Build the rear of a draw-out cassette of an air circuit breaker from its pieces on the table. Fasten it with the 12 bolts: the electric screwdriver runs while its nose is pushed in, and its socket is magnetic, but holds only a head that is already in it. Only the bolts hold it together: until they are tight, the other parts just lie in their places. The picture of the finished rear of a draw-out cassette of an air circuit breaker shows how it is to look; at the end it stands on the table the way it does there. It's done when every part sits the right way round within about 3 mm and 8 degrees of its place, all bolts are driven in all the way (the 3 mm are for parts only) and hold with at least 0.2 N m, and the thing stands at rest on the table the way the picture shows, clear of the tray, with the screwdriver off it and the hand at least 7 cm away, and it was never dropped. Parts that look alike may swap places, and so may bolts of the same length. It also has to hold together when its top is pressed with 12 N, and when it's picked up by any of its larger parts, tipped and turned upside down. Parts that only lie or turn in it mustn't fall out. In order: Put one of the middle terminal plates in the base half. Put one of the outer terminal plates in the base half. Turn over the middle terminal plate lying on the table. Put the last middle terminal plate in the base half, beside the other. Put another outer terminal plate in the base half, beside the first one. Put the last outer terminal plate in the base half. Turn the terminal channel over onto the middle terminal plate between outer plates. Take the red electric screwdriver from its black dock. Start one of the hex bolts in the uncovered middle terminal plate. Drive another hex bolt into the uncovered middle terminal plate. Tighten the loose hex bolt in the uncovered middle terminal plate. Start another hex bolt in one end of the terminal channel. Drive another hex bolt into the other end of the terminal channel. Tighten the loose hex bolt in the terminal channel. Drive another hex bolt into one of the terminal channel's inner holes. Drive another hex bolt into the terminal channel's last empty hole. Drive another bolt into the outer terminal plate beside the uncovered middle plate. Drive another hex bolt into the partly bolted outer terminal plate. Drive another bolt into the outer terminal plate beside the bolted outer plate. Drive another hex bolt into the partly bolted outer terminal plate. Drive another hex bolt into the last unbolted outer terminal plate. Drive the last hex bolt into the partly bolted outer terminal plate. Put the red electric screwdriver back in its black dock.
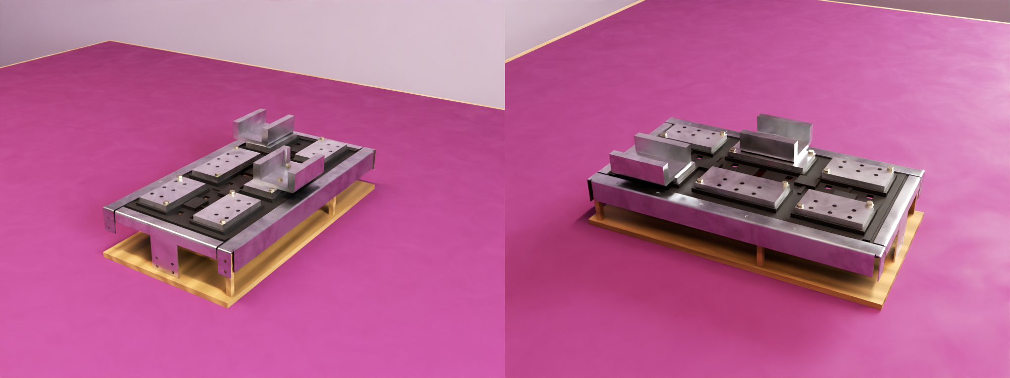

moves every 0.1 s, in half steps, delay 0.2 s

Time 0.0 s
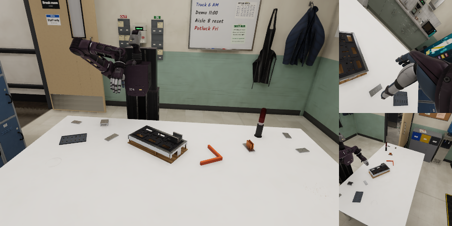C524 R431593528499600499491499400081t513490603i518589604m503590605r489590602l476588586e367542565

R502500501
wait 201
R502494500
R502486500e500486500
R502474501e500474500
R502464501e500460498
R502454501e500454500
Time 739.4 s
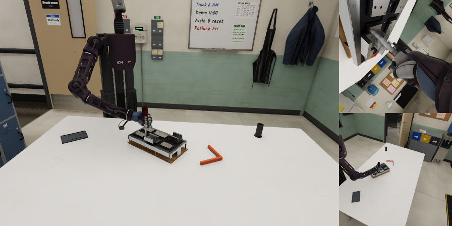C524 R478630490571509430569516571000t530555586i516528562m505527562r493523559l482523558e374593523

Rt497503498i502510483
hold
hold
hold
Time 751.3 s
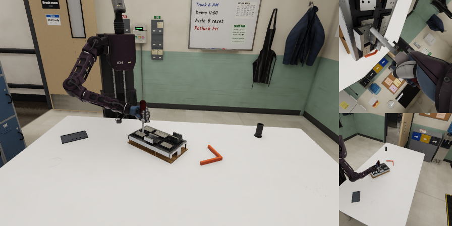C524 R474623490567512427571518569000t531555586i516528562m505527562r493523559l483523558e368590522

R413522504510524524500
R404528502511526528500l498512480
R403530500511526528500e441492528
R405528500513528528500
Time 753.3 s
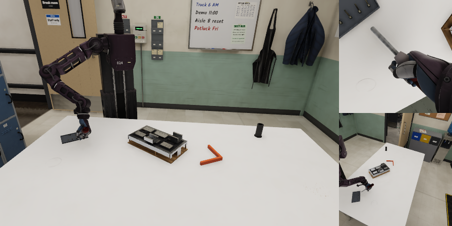C524 R376655487455555430565574517000t531555585i516528562m505527561r493523559l482523558e332577536

R438524500508518517500
R459522501505514513500
R476520502504508509500t498501500
R492520500r498512484
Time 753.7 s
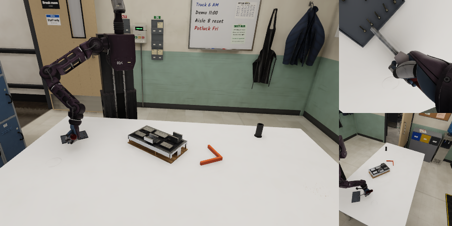C524 R360661486437551442556582513000t531555585i516528562m505527561r493523559l482523558e332578536

R498516500
hold
hold
hold
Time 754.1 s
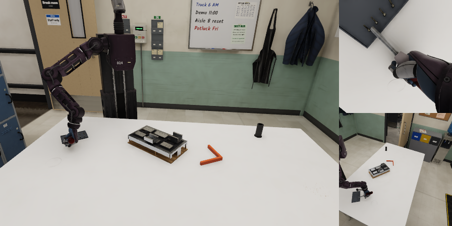C524 R357665486434550444553584512000t531555586i516528562m504527561r493523559l482523558e334580536

hold
hold
R502498501
R502498501500502498500
Rt498502499
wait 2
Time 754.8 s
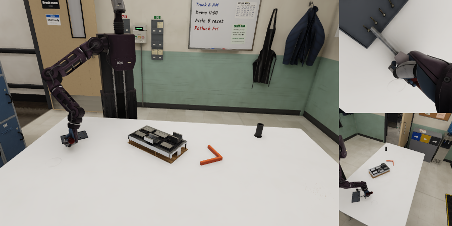C524 R357665486434550444554584512000t531555586i516528562m504527561r493523559l482523558e334580536

hold
hold
hold
hold
hold
Rm500510486
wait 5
R501498498498498499500
R499500494498496499500
R496504493500496500500
R495508495504498501500r498512485
R498512499507500504500
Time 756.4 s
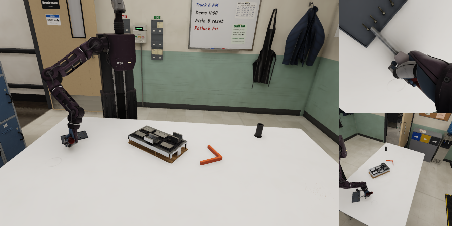C524 R357665485435550443554583511000t531555585i516528562m505527561r493523559l482523558e334580536

R500514502509500504500
R501512504507500504500m499510486
R499506506507500503500t497502499
R498500509
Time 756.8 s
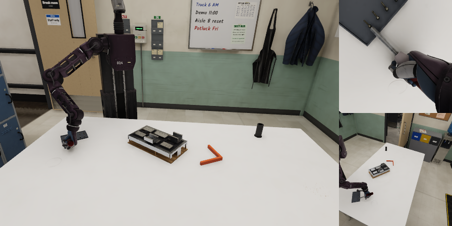C524 R356668484434550444552584515000t531555585i516528562m505527561r493523559l482523558e336582535

R496498509
R496498511r498511484
R496496511
R496496511
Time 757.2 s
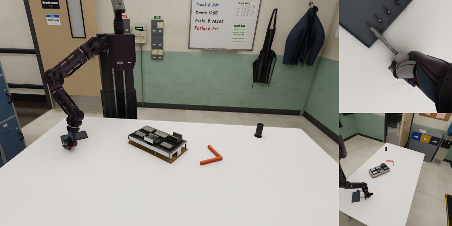C524 R355669486433551446550585518000t530555585i516529562m504527561r493523559l482523558e337582535

R496496511500502500500
R496498511
R498498509r499511484
hold
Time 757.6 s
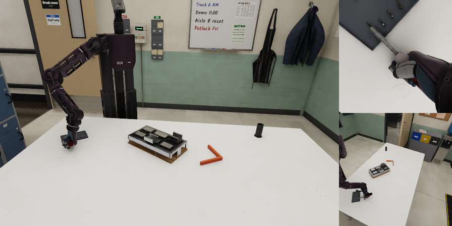C524 R354669488433551446550585518000t530555585i516528562m504527561r492523559l482523558e335582536

Rm500510486
hold
hold
Rt498501499
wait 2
Rl498511480
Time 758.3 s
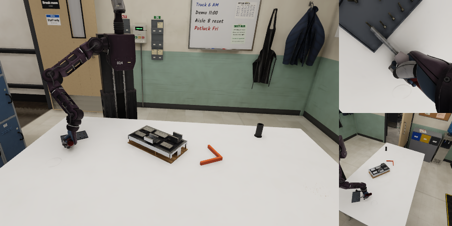C524 R354669489433551446550585517000t530555585i516528561m505527561r493523559l482523558e335582536

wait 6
Ri502510484
hold
Rr498511483l499512480
hold
hold
Rt499502500
hold
Rm499510486
R503498503
R503500503
R501500506
R497500507
R496500509
R496500509
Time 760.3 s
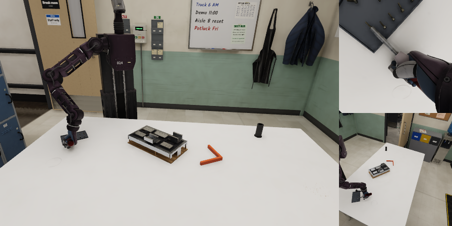C524 R354669489433551446550585517000t531555586i516529561m504527561r493523559l483523558e335582536

R496500509l498511480
R496500511
R496498511t497502499
R496498511
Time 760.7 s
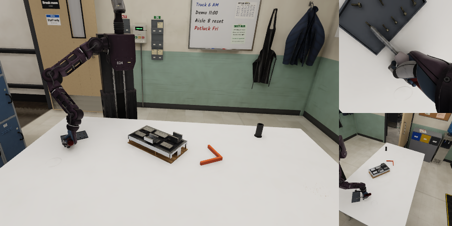C524 R353669491433551446550585518000t531555586i516528561m504527561r493523559l482523558e334581537

Rr499511484
R501500504m500510486
hold
hold
